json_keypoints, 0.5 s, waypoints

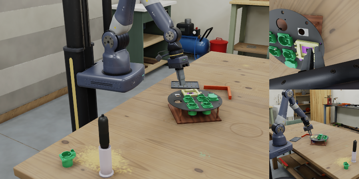R 446 -98 109, 27 -14 -95, -71 64 -30, 6. Base. Camera 808 -1482 652, -37 85 -38, 92 39 -2
{"arm": {"points": [413.2, -81.4, 222.7, 455.1, -106.6, 112.4, 436.6, -89.9, 104.6]}, "base": [0.0, 0.0, 0.000]}

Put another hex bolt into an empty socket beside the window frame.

{"arm": {"points": [433.4, -191.9, 228.1, 474.0, -187.2, 114.7, 461.7, -167.4, 113.5]}, "base": [0.0, 0.1, 0.000]}
